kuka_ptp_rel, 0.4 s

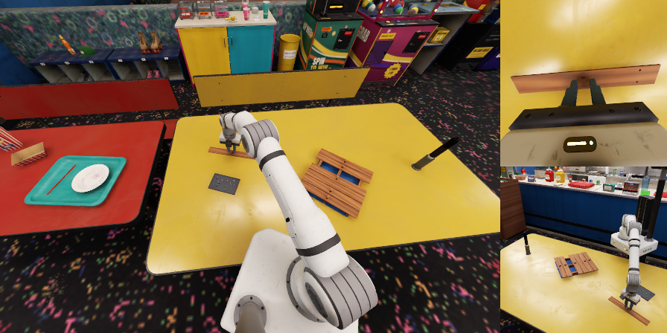R joints -47 71 53 0 56 -144, 548 525 28, 0 0 -100, 19 -98 0, 24. Torso joints 525. Base. Head 22 55. Camera -9 178 785, 53 22 -82, 38 -92 0

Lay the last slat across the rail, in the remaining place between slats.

PTP_REL {A1 0.10, A2 0.81, A3 -0.50, A4 0.01, A5 -0.30, A6 -0.11}
